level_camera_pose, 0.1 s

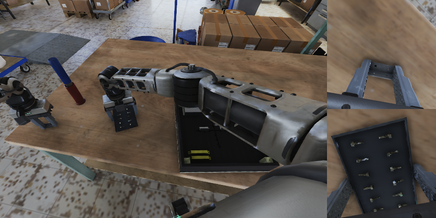R -180 496 383, 0 100 0, 94 0 33, 96. L -493 494 328, 0 100 0, -96 0 -28, 35. Base. Head -20 50. Camera 1269, 0 77 64, 100 0 0
R455624346500600500594500533096 L377623332500600500404500472035 B500500500 E500500

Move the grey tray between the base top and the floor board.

R455623346500600500594500533084 L379618329500600500404500472020
